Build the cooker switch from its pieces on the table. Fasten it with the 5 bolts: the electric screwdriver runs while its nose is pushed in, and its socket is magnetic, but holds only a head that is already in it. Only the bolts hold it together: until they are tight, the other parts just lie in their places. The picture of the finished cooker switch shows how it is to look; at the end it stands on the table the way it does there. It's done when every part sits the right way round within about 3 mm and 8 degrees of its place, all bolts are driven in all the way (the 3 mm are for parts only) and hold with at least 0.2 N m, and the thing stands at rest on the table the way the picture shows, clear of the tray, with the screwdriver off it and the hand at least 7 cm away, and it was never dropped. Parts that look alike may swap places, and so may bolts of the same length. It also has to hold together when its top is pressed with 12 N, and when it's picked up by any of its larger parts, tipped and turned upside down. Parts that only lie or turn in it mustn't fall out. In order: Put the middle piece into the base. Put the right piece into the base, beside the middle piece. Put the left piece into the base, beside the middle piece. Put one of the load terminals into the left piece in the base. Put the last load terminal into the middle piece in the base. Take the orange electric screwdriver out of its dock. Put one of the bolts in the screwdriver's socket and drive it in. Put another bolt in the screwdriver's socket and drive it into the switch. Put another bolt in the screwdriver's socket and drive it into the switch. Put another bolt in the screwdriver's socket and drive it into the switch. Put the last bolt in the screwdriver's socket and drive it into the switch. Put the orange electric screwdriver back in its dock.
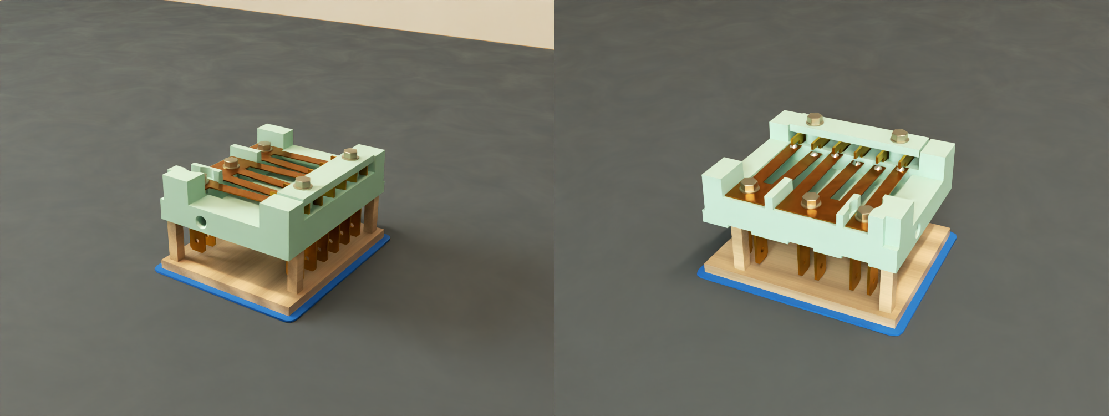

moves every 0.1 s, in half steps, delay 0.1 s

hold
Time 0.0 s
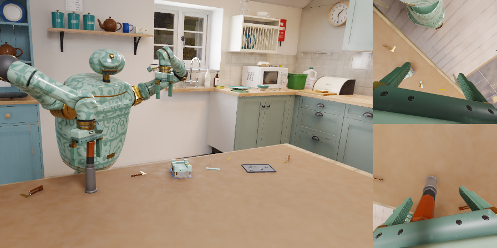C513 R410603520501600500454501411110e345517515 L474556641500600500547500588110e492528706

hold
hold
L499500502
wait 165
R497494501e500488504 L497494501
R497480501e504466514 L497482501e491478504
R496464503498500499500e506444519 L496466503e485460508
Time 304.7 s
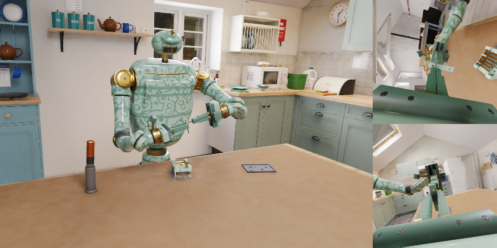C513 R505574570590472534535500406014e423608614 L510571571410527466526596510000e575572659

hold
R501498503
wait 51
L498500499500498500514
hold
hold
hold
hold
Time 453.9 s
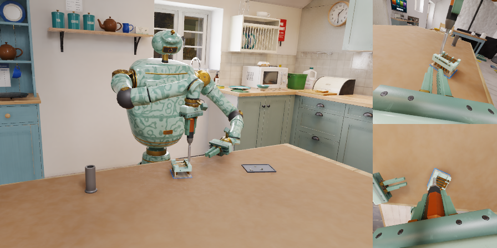C513 R508587574498600503435501424029e439547570 L530617591435521427425500567011e580590701

R498498499
hold
hold
R500498500
hold
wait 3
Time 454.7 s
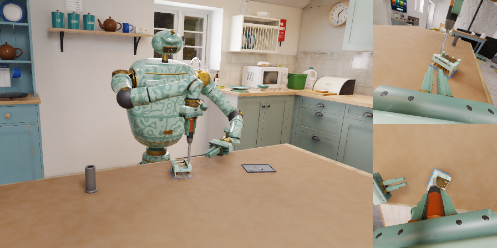C513 R508587573498600503435501424029e439547570 L530617591435521427425500567011e580590701

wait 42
R499498502
R499502502
hold
R500500500
hold
hold
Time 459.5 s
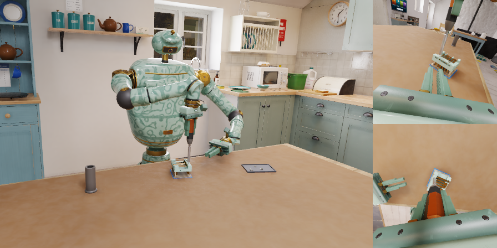C513 R508587573498600503435501424029e439548570 L530617591435521427425500567011e580590701

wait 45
R499498502
R497502501
R497504501
R499502502
R499502502
R499504502
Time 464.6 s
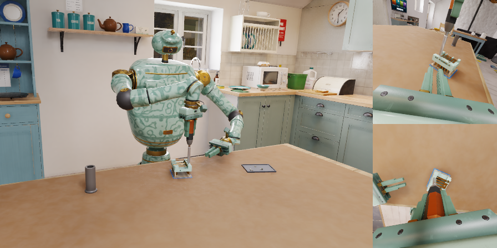C513 R508589573498600502435501424029e438549570 L530617591435521427425500567011e580590701

R499506502500500500500
R499508502 L499500502
R500508500
hold
R499506502
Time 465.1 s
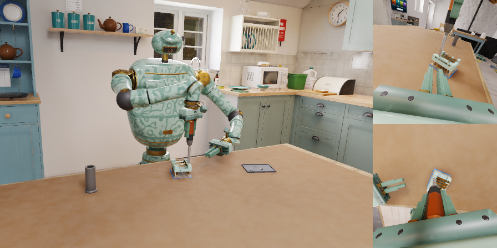C513 R508589573498600502435500424029e438549570 L530617592435521427425500567011e579590701

hold
hold
hold
hold
hold
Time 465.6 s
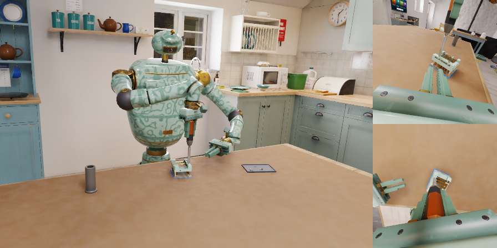C513 R508589573498600502435500424029e438549570 L530617592435521427425500567011e579590701

hold
hold
hold
hold
hold
